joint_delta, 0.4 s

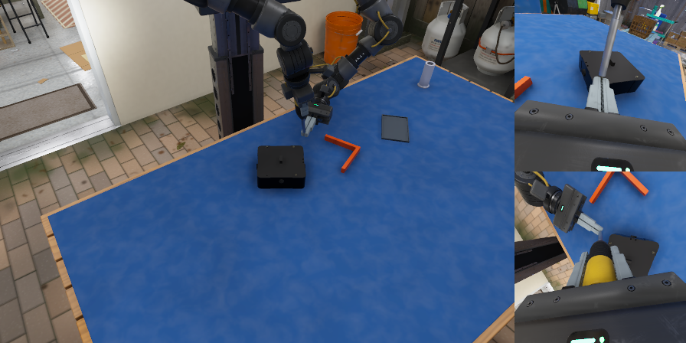R joints 97 1 -122 85 -44 26 -90, 479 29 227, -25 26 -93, 97 3 -26, 36. L joints 35 34 -114 95 50 -9 -137, 433 74 82, 69 -69 -23, -71 -71 -1, 2. Torso joints 852. Base. Camera 1326 -392 873, -68 22 -70, 33 94 -2

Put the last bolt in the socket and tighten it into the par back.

R481506531496466481636464 L500500500500501501500498 B500500500
